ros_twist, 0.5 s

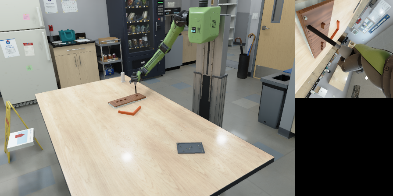R 378 -503 157, 91 -41 -5, 41 91 -3, 0, tips 35 63 103, 20 37 69, 6 36 68, -9 32 63. Base. Camera 1537 944 778, -63 -66 -40, -71 70 -4

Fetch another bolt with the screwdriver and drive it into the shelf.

twist: {linear: {x: -0.006, y: -0.001, z: 0.001}, angular: {x: -0.01, y: -0.01, z: 0.01}}
gripper: {position: 0.000}
thumb: {thumb_x: 0.000, thumb_y: 0.000, thumb_z: 0.000}
index: {index_x: 0.000, index_y: 0.000, index_z: 0.000}
middle: {middle_x: 0.000, middle_y: 0.000, middle_z: 0.000}
ring: {ring_x: 0.000, ring_y: 0.000, ring_z: 0.000}
cmd_vel: {linear: {x: 0.000, y: 0.000}, angular: {z: 0.000}}
